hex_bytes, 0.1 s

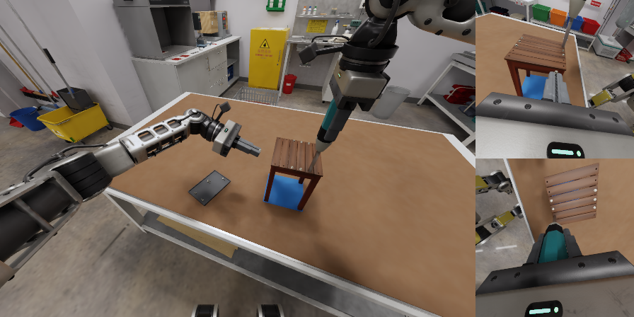R 200 193 290, 1 100 1, 27 -2 96, 34. L 56 319 360, 90 31 -30, -32 2 -95, 2. Base. Head 0 44. Camera 533, 0 70 72, 100 0 0

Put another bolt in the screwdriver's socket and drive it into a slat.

800800800800800800FD583E80587981787B7F7FED800800800800800
